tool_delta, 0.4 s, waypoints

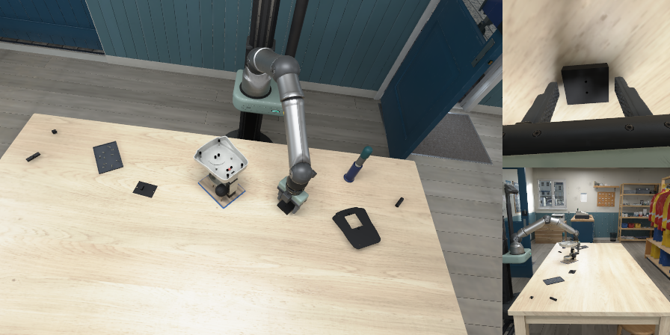R 240 1002 531, 0 100 0, 69 0 -73, 71. Base. Camera 1788, 8 82 57, 100 -9 0

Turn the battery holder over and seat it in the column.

R500500510
